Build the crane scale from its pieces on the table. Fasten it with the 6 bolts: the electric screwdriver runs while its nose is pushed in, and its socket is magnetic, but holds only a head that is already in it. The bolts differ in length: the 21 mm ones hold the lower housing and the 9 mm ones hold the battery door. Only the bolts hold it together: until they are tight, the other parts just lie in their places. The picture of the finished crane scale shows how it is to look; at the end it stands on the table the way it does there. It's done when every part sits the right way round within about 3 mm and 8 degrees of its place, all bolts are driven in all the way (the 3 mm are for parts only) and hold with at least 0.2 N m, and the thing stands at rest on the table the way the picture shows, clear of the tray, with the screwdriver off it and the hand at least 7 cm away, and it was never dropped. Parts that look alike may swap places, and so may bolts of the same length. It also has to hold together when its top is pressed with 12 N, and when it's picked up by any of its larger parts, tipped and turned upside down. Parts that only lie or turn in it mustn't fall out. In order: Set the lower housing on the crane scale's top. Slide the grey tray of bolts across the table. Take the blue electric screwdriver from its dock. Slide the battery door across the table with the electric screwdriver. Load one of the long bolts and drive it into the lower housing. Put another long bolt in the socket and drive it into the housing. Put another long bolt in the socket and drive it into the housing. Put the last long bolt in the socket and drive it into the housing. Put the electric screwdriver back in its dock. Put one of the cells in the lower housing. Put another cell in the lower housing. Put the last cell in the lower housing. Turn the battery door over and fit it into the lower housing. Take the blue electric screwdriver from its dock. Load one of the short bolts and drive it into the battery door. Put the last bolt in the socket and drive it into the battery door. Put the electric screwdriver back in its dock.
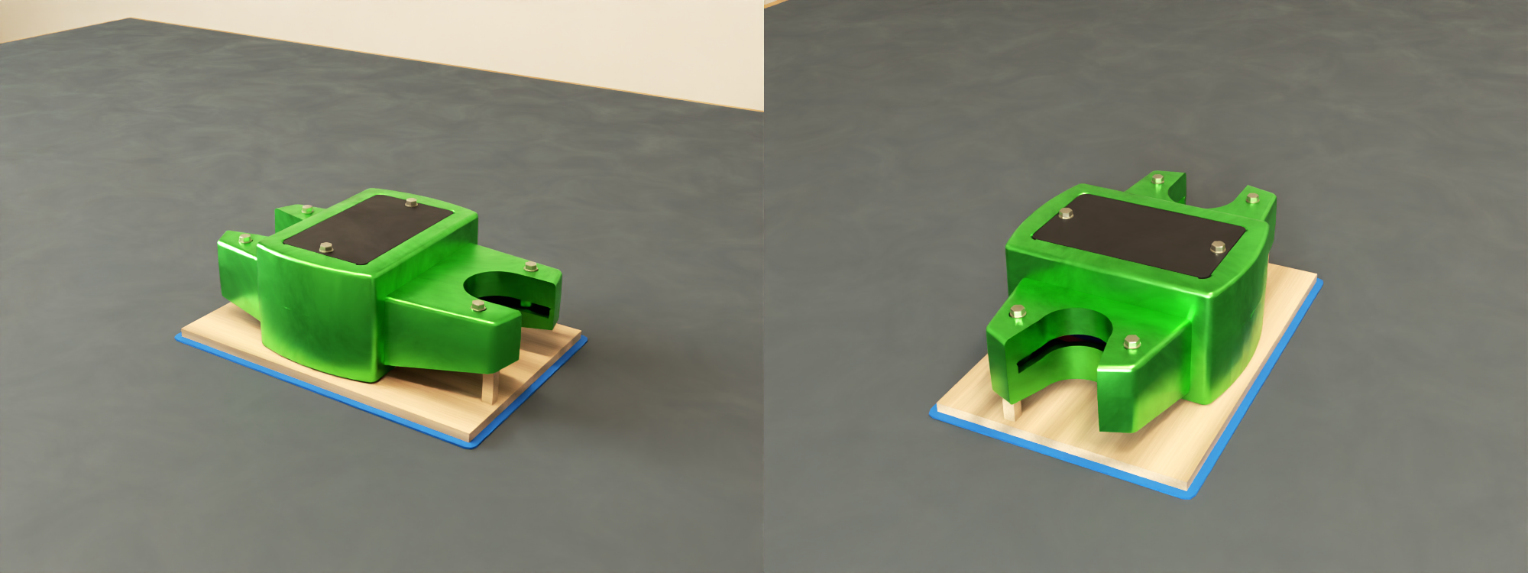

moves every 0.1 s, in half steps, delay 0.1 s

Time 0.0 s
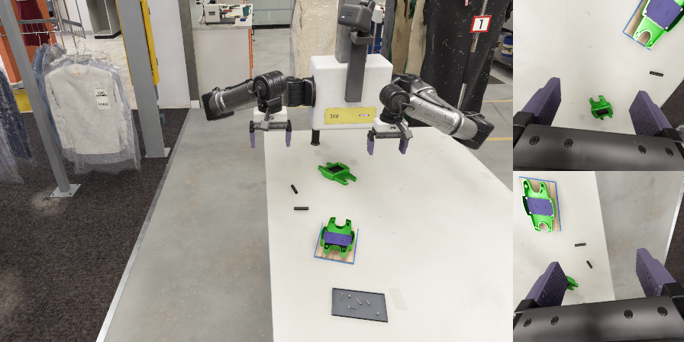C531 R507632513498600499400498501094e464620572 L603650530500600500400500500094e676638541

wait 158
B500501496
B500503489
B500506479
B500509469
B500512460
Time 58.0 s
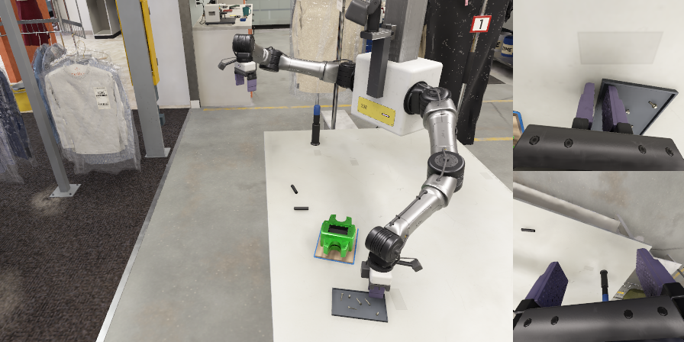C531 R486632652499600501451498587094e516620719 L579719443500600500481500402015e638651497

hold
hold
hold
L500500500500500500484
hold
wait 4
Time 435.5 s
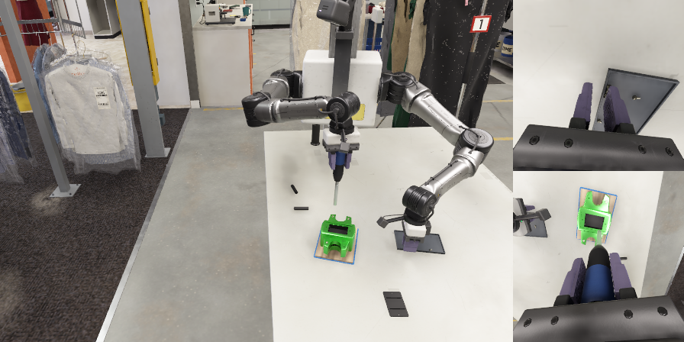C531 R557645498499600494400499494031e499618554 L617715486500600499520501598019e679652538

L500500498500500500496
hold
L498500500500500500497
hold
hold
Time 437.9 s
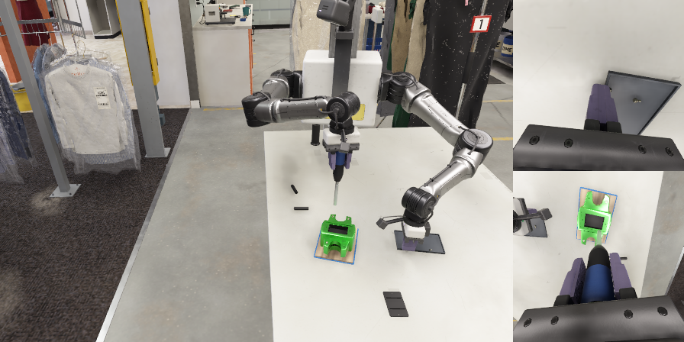C531 R557645498499600494400499494031e499618554 L617717487500600499519501598000e678652538

L500510500
L500510500
L500508500
L500500500
hold
hold
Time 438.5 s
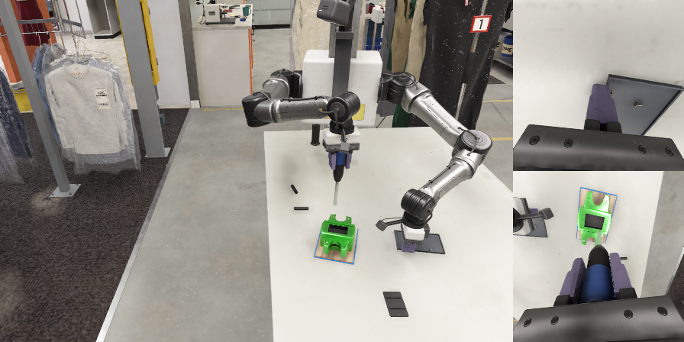C531 R557645498499600494400499494031e499618554 L617718487500600499519501598000e678653538

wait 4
L506500504
L512500508
L514502510
L514502510
L514502512
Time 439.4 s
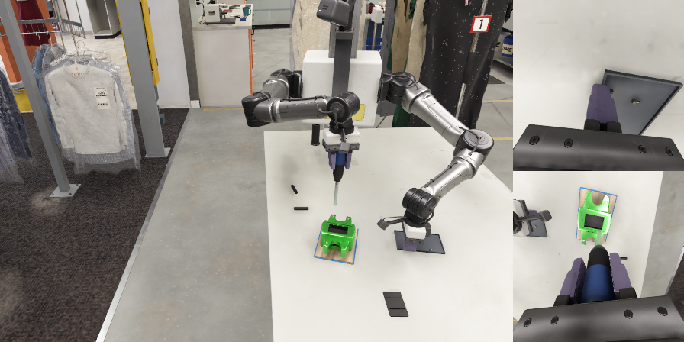C531 R557645498499600494400499494031e499618554 L618718488500600499520501598000e680653539

L516502512
L516502512
L516502512
L514502512
L512502512
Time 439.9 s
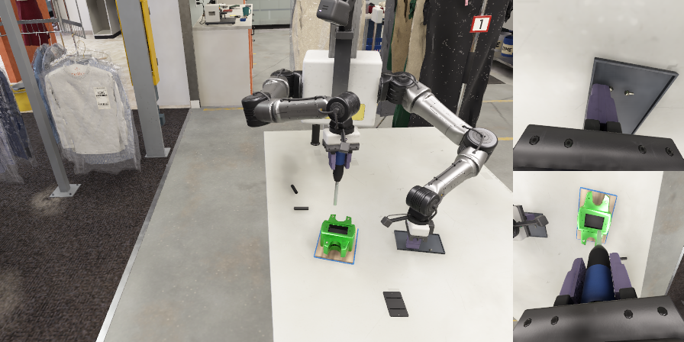C531 R557645498499600494400499494031e499618554 L622718491500600499519501598000e684653541

L510500508
hold
hold
hold
Le498536512
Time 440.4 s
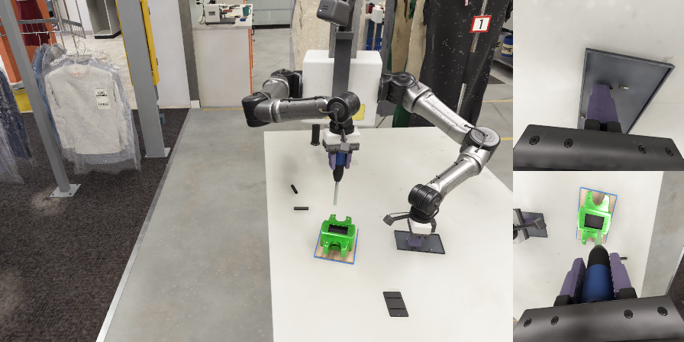C531 R557645498499600494400499494031e499618554 L624718493500600499519501598000e687653542

hold
hold
hold
hold
hold
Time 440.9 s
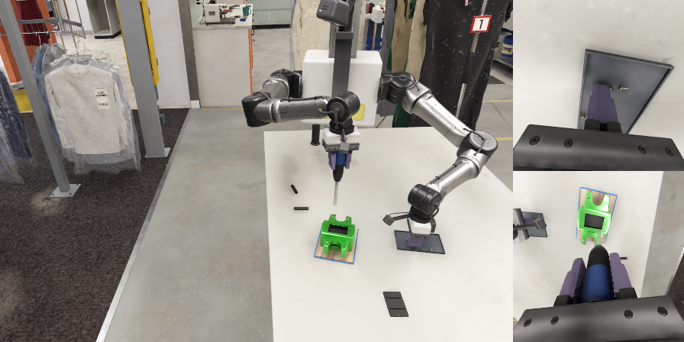C531 R557645498499600494400499494031e499618554 L624718493500600499520501598000e686657544

hold
hold
hold
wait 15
L500492500
L500480498
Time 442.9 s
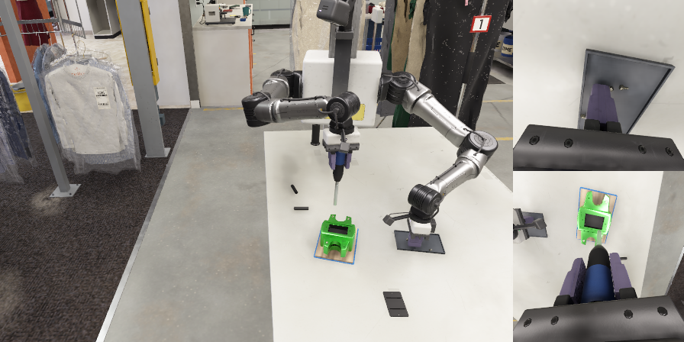C531 R557645498499600494400499494031e499618554 L624718493500600499519501598000e686657544

L512474488
L528478474
L540486462
L544492458
L536502464
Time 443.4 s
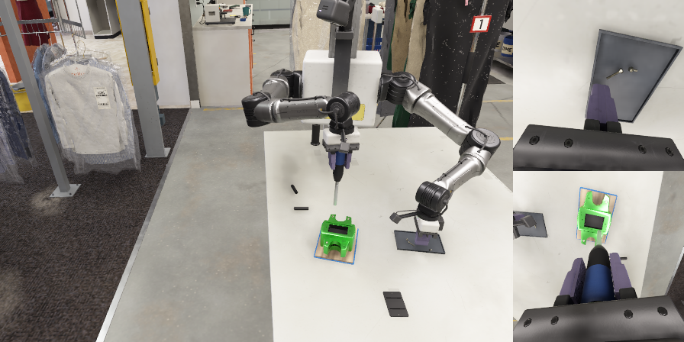C531 R557645498499600494400499494031e499618554 L629713488500600499519501598000e688654544

L522514478
L510518490
L504510498500498498500
L500502500
hold
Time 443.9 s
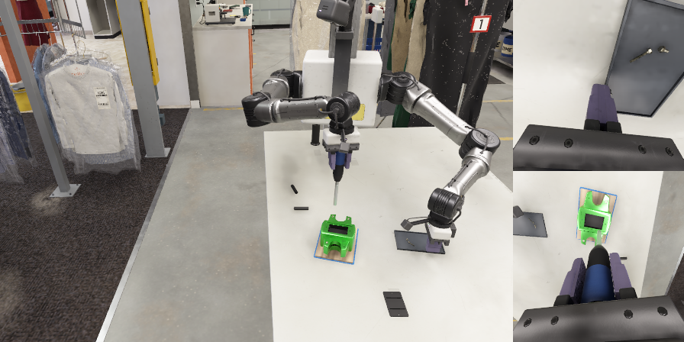C531 R557645498499600494400499494031e499618554 L635715483500600499519500598000e687655544

hold
hold
hold
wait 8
L500504500
L498506500500502502500
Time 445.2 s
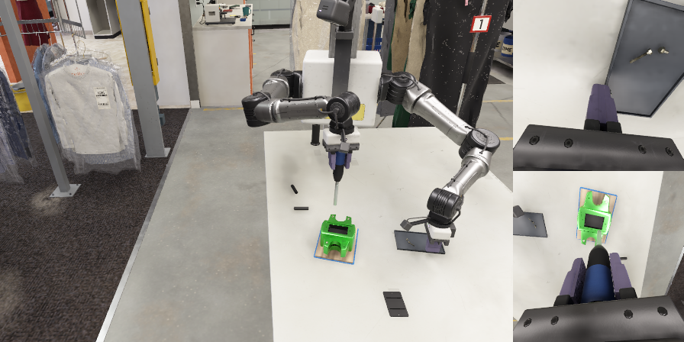C531 R557645498499600494400499494031e499618554 L635715483501600499519501598000e687655543

L498508500
L498508500
L498508500
L500508500
L500510500
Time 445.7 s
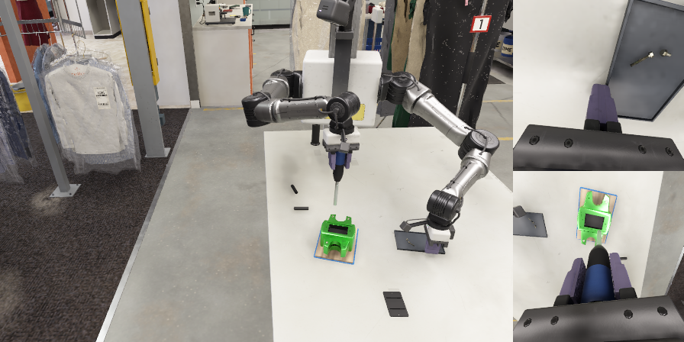C531 R557645498499600494400499494031e499618554 L634717483500600499519501598000e687656544

L500510500
L500500500
hold
hold
hold
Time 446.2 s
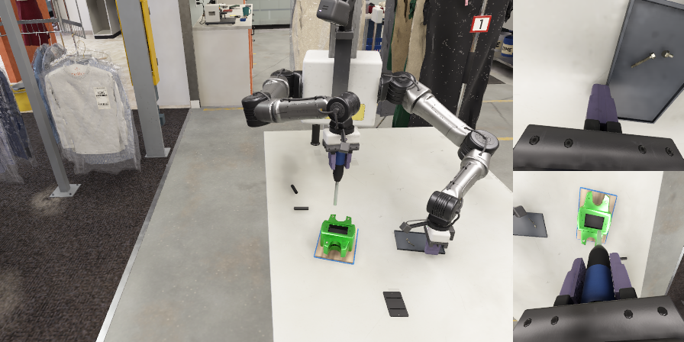C531 R557645498499600494400499494031e499618554 L634718483500600499519501598000e687656544

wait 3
L500500502
L502500508
L502500512
L504502514
L504502516
L504502518
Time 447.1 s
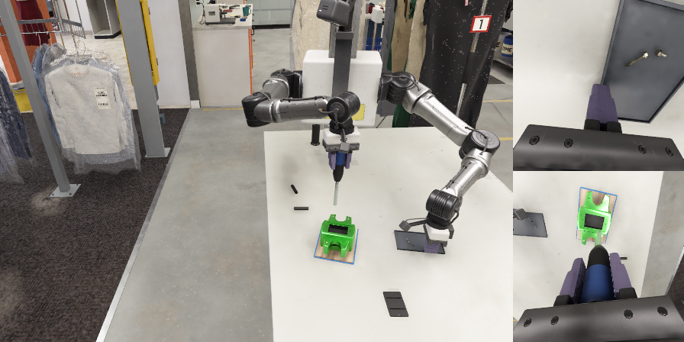C531 R557645498499600494400499494031e499618554 L635718485500600499520501598000e689656545

L504502518
L504502518500500500500
L502502516
hold
hold
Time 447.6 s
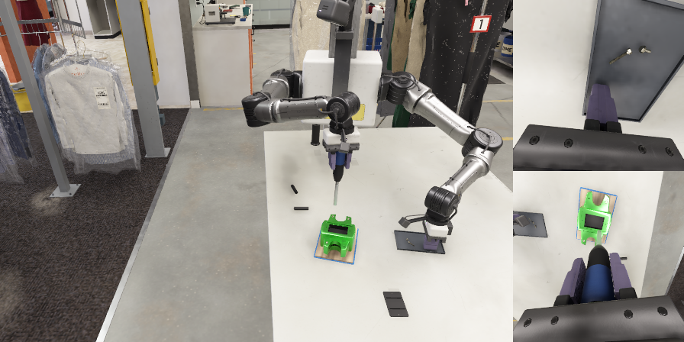C531 R557645498499600494400499494031e499618554 L636718489500600499519501598000e692656547

L500502500
hold
Le496524508
hold
L498500502500500500540
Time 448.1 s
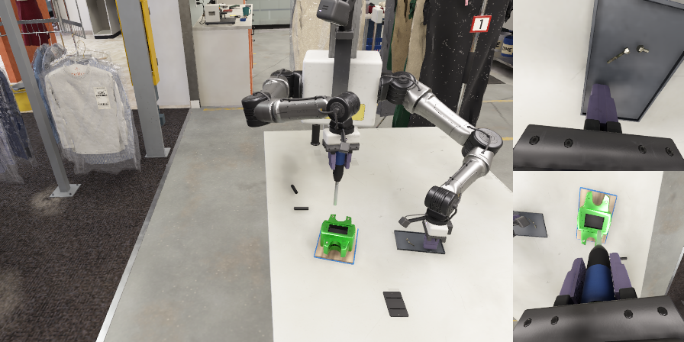C531 R557645498499600494400499494031e499618554 L636718490500600499520501598000e692658548

L500490500500500500540
L498478500500494498540
L496468500498476494540
L492466502498458488540
L488468506500446486540
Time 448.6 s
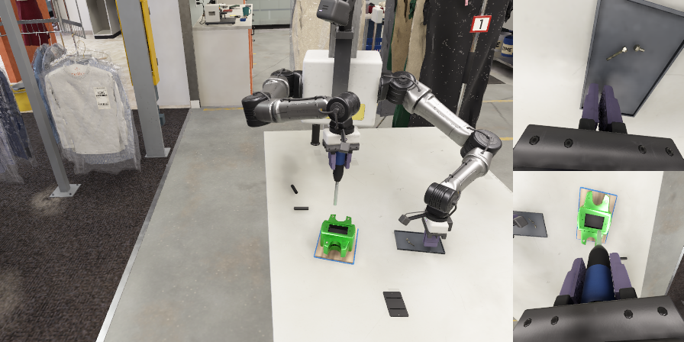C531 R557645498499600494400499494031e499618554 L635714490502600499512501599010e692658548

L486468506502440484540
L486468508504438484540
L486470508506438484540
L488470510508438484540
L486468510508438486539e474488480
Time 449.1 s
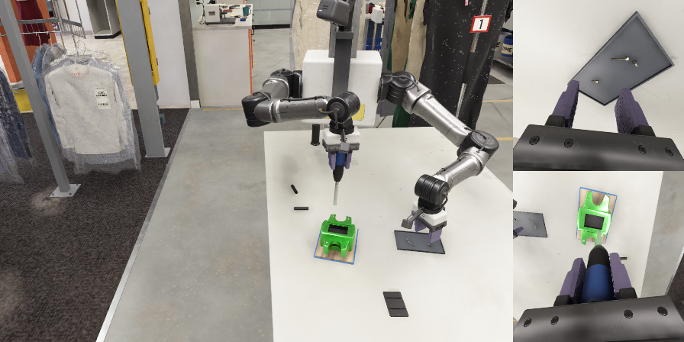C531 R557645498499600494400499494031e499618554 L632706492515599505460501592055e686657544

L486468510510438488500e480470478
L486468510512438488500e482454476
L484468510514438488500e484446476
L484470510512444490500e488448480
L490482506508466496500
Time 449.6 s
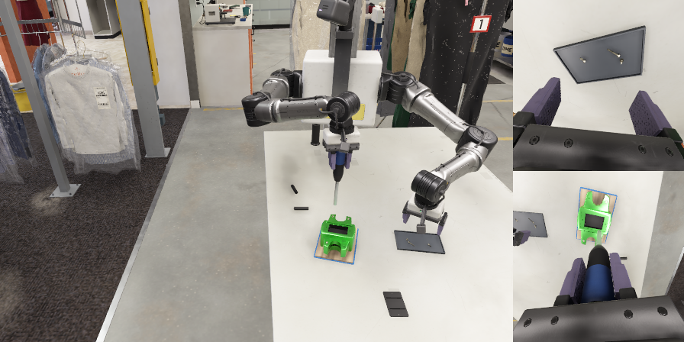C531 R557645498499600494400499494031e499618554 L628698494518595525417501556094e681648538

hold
hold
L500500500500500500500
hold
hold
hold
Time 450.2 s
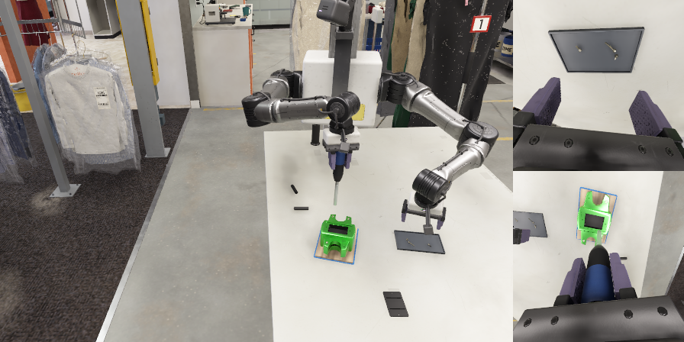C531 R557645498499600494400499494031e499619554 L627695495515594531409501542094e680645537

hold
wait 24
L500502498494490502493
L498508492484468506500
L496514490474452508500
L496518490470446506504
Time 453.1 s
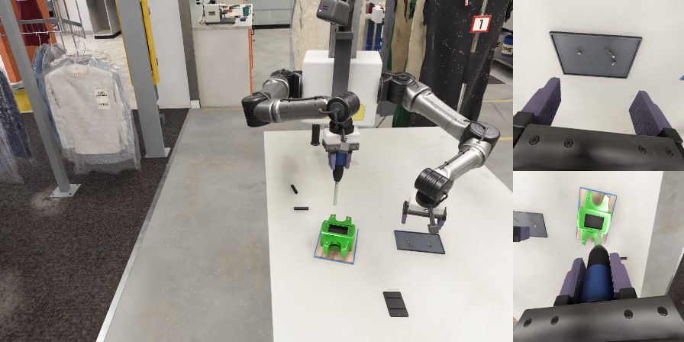C531 R557645498499600494400499494031e499619554 L626696494509596525404501529093e682646538

L496516490470446504504e534504520
L498516492470446502504
L496514492468446500500
L496516494470446496500
L496520496470446492504
